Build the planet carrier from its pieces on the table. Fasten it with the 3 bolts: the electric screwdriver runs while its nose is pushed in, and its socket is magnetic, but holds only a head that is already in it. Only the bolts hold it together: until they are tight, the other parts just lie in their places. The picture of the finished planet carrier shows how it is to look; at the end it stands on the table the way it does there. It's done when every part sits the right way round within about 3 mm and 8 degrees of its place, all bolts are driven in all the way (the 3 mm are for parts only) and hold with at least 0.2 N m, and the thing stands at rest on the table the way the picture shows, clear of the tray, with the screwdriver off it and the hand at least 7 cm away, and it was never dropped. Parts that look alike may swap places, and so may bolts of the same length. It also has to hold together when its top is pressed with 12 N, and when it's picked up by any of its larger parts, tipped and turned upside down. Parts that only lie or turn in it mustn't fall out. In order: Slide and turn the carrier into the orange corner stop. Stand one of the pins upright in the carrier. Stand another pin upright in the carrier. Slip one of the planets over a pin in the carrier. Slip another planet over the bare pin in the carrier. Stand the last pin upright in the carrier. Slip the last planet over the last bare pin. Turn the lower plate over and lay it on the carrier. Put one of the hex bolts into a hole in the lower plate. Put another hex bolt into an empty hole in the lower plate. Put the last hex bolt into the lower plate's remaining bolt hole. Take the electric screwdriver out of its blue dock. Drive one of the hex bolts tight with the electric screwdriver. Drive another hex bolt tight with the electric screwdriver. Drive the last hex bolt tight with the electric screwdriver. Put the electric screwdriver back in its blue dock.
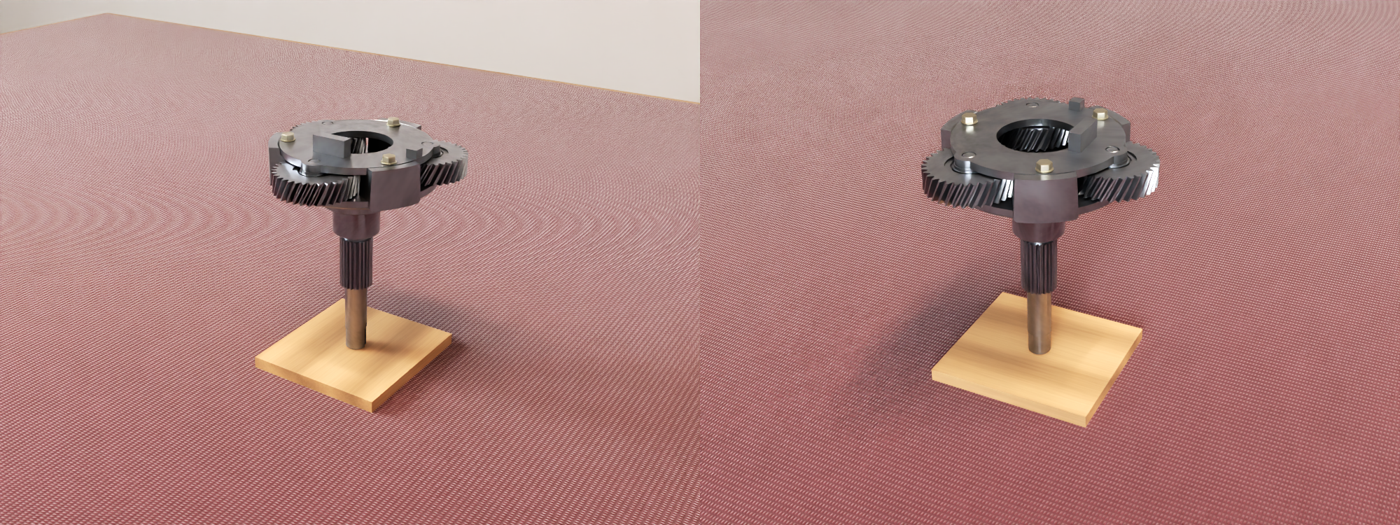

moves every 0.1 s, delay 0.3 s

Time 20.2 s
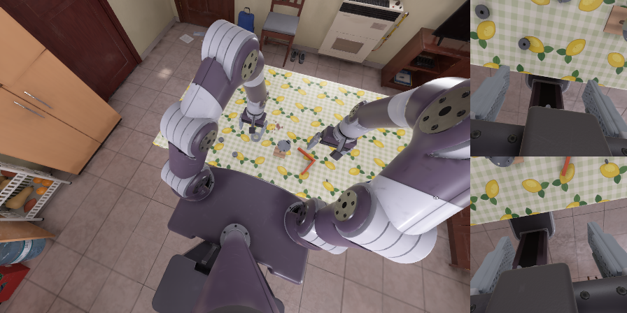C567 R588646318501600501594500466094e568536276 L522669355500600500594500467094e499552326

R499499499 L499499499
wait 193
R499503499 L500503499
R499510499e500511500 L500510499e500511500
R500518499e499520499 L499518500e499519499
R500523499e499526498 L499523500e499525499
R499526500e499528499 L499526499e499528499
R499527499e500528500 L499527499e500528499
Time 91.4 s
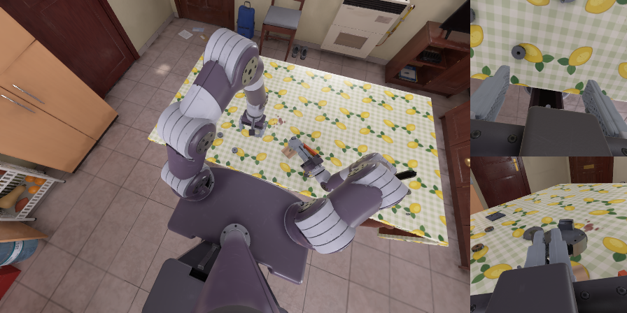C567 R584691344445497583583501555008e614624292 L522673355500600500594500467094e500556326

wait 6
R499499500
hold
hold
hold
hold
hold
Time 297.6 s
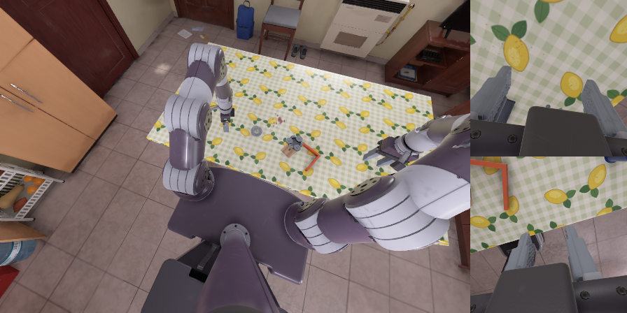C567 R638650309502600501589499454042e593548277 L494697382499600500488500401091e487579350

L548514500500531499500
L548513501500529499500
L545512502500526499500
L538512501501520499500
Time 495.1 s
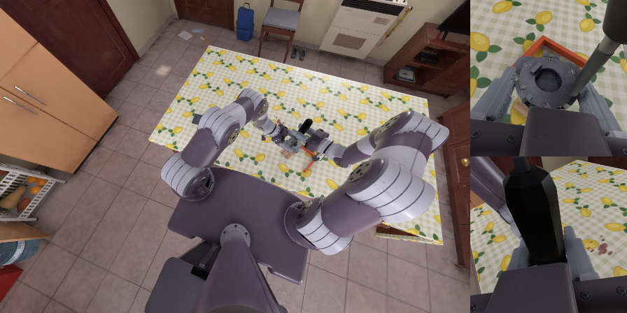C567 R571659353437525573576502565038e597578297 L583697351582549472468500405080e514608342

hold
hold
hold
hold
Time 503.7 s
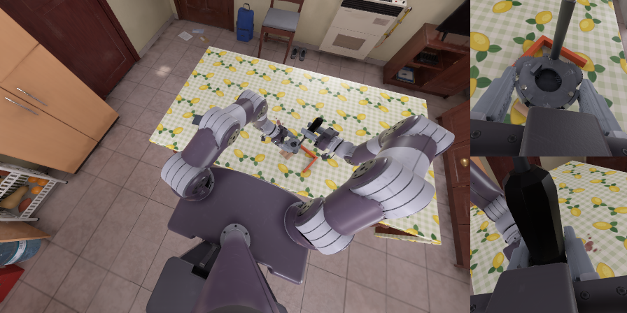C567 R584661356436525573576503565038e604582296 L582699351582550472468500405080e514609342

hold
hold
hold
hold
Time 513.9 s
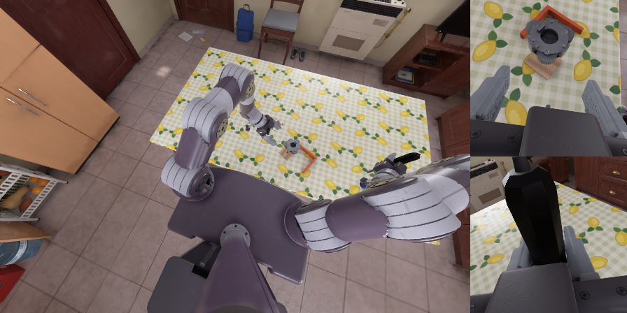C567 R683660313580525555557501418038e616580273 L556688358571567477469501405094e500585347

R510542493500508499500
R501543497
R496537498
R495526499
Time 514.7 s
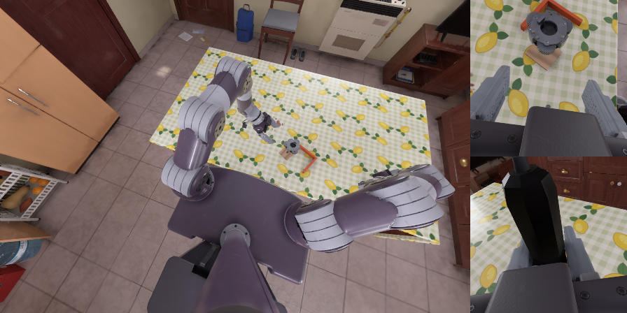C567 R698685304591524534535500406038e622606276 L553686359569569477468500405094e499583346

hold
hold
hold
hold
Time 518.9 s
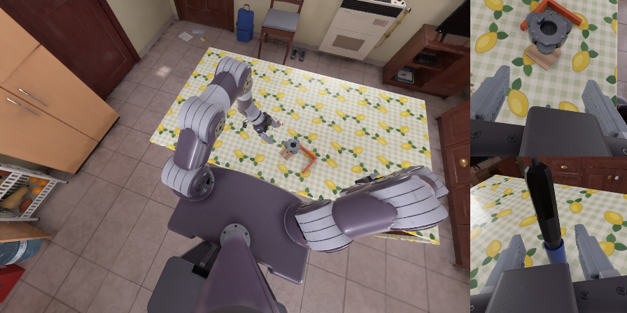C567 R679687297591525534535501406064e619604275 L554686359569569477468500405094e500583346

hold
hold
hold
hold
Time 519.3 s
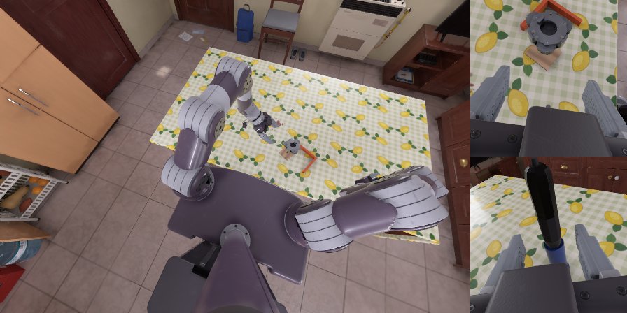C567 R679687297591525534535501406064e619604275 L554686359569569477468500405094e500583346

done
